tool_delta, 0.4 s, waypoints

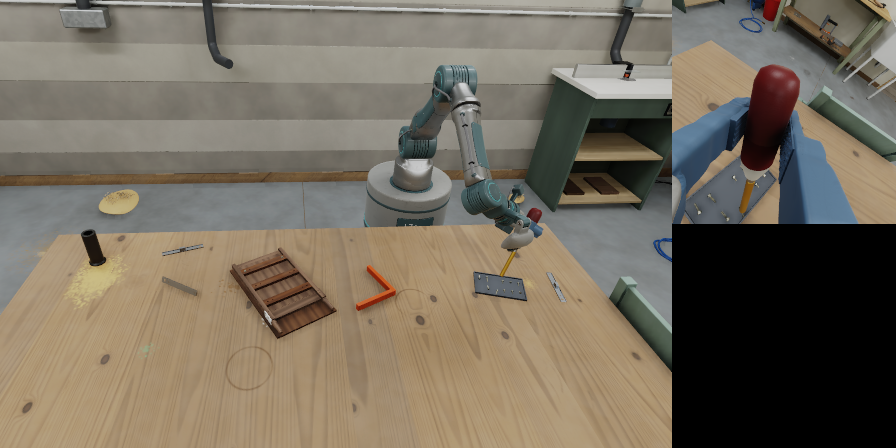R 583 692 1004, 80 55 23, 36 -15 -92, 32. Base. Camera 1654, 2 56 82, 100 -3 0

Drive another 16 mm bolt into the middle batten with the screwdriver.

R465526457477536526490 B500500500
